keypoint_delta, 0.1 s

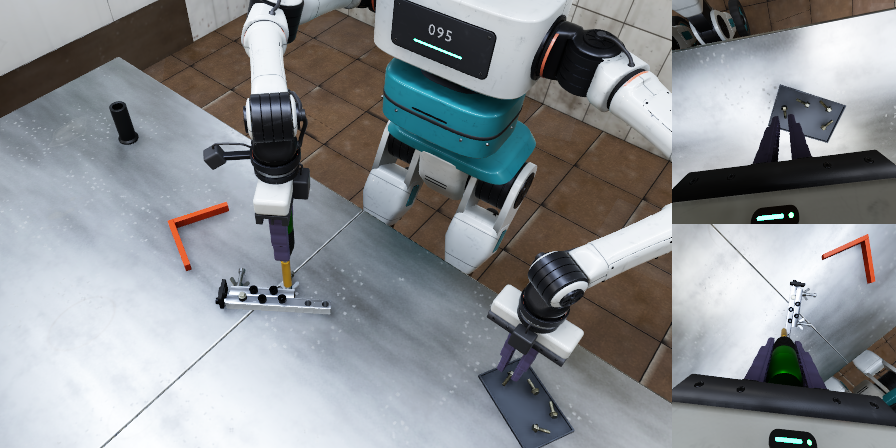R -79 739 587, 0 100 0, 9 0 100, 36. L 305 908 451, -1 100 -1, 75 0 -66, 16. Base. Camera 1723, 1 76 65, 100 -1 0

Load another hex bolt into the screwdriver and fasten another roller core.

R500499500503499536497499465 L503515499500500500500500500 B500500500
